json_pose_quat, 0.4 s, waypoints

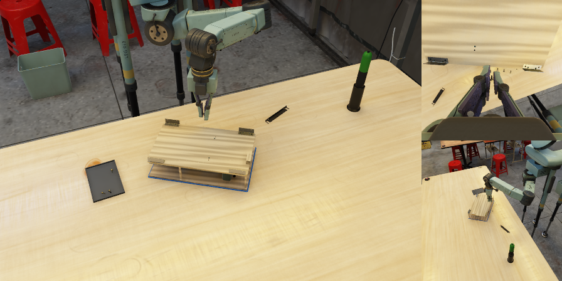R 647 18 891, 0 -1 -100, -46 -89 1, 6. Base. Camera 1618 -281 1713, -70 23 -68, 34 94 -3
{"arm": {"position": [0.647, 0.018, 0.891], "rotation": [0.004, 0.972, -0.236, 0.002], "gripper": 0.006}, "base": [0.000, 0.000, 0.000]}

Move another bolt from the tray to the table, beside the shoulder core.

{"arm": {"position": [0.649, 0.073, 0.843], "rotation": [-0.001, 0.965, -0.263, -0.001], "gripper": 0.000}}
